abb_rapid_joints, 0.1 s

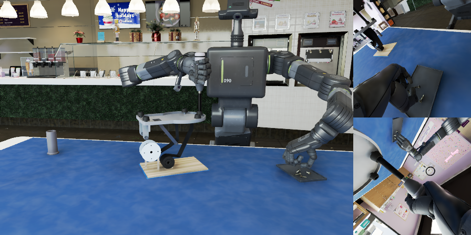R joints 73 59 -63 124 38 -33 -45, 554 -139 333, 99 2 -10, -3 99 -13, 0, tips 36 65 102, 19 36 72, 5 34 71, -9 29 67, -21 28 66. L joints 74 29 -79 48 114 -87 -92, 526 204 21, -13 5 -99, 31 95 1, 3, tips 17 -34 106, 18 -60 108, 6 -44 74, -10 -40 66, -21 -39 60. Torso joints 254. Base. Camera 1491 -43 381, -97 -17 -20, -18 98 -1
T_ROB_R: MoveAbsJ [73.5,58.7,-63.3,123.9,37.5,-32.7,-45.4], vmax, fine, tool0;
T_ROB_R: g_MoveTo 0.0;
T_ROB_R: Set_thumb [36.0,65.1,102.3];
T_ROB_R: Set_index [19.5,35.6,71.6];
T_ROB_R: Set_middle [5.4,34.0,71.3];
T_ROB_R: Set_ring [-8.8,29.1,67.1];
T_ROB_R: Set_little [-21.2,28.0,66.3];
T_ROB_L: MoveAbsJ [74.5,29.2,-79.5,48.2,113.7,-87.3,-91.6], vmax, fine, tool0;
T_ROB_L: g_MoveTo 2.7;
T_ROB_L: Set_thumb [17.4,-34.2,106.3];
T_ROB_L: Set_index [18.1,-60.1,107.7];
T_ROB_L: Set_middle [6.3,-43.7,73.8];
T_ROB_L: Set_ring [-10.1,-40.2,65.7];
T_ROB_L: Set_little [-21.4,-38.6,59.9];
Set_torso [254.4];
Set_base [0.0,0.0,0.0];

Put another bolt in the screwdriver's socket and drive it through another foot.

T_ROB_R: MoveAbsJ [71.8,58.6,-62.9,123.9,35.1,-32.3,-44.5], vmax, fine, tool0;
T_ROB_R: Set_thumb [33.9,72.4,97.7];
T_ROB_R: Set_index [20.9,44.5,52.9];
T_ROB_R: Set_middle [6.4,42.0,55.3];
T_ROB_R: Set_ring [-10.8,43.9,54.2];
T_ROB_R: Set_little [-22.7,40.1,45.4];
T_ROB_L: MoveAbsJ [74.5,29.1,-79.5,48.0,113.7,-87.3,-91.7], vmax, fine, tool0;
T_ROB_L: g_MoveTo 2.5;
T_ROB_L: Set_thumb [17.1,-34.0,106.2];
T_ROB_L: Set_index [18.0,-59.8,107.6];
T_ROB_L: Set_middle [6.6,-43.3,73.3];
T_ROB_L: Set_little [-21.2,-38.6,59.9];
